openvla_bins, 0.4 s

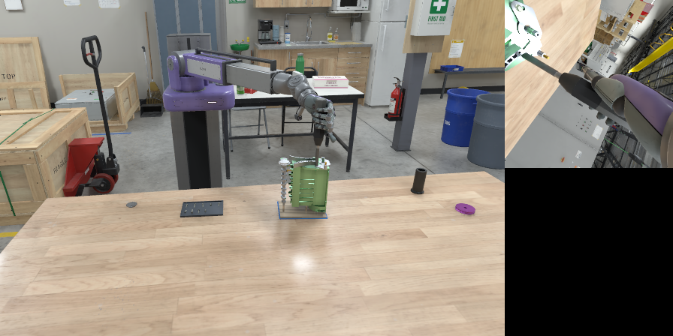R 191 -112 1050, -37 64 -67, 93 22 -30, 0, tips 65 96 79, 21 44 89, 5 35 83, -11 32 77, -27 39 73. Base. Camera 659, -1 -91 -42

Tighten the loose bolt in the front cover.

128 126 127 128 128 128 0 128 128 128 128 128 128 128 128 128 128 128 128 128 128 128 128 128 128
